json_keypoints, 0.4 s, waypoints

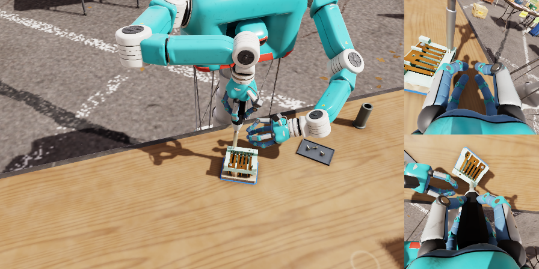R 458 -184 227, 0 0 -100, -63 -78 0, 27, tips 0 -20 123, 21 0 123, 0 20 122, -19 0 123. L 432 -115 84, -41 -83 -39, -55 -11 83, 21, tips 0 17 123, 17 0 123, 0 -17 123, -17 0 123. Base. Camera 1136 -525 922, -65 22 -72, 31 95 1
{"right": {"points": [458.5, -183.9, 346.8, 473.1, -166.0, 226.8, 443.5, -202.3, 226.9], "thumb": [0.0, -20.3, 122.6], "index": [21.0, 0.0, 122.8], "middle": [0.0, 20.0, 122.3], "ring": [-18.9, 0.0, 122.6]}, "left": {"points": [481.5, -16.2, 130.2, 420.9, -117.7, 100.8, 443.6, -113.0, 66.9], "thumb": [0.0, 17.0, 123.0], "index": [17.0, 0.0, 123.2], "middle": [0.0, -17.4, 123.4], "ring": [-17.3, 0.0, 123.1]}, "base": [0.0, 0.0, 0.000]}

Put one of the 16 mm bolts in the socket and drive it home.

{"right": {"points": [458.7, -183.5, 338.9, 468.8, -171.2, 218.8, 448.4, -196.3, 218.9], "thumb": [1.0, 2.8, 109.6], "index": [-13.0, -6.0, 99.8], "middle": [6.0, -9.0, 103.3], "ring": [9.1, -7.0, 104.6]}, "left": {"points": [481.1, -16.2, 130.0, 420.5, -117.7, 100.7, 443.3, -113.0, 66.6], "thumb": [0.0, 17.3, 123.7], "index": [17.1, 0.0, 123.2], "middle": [0.0, -17.5, 123.3], "ring": [-16.9, 0.0, 123.3]}}
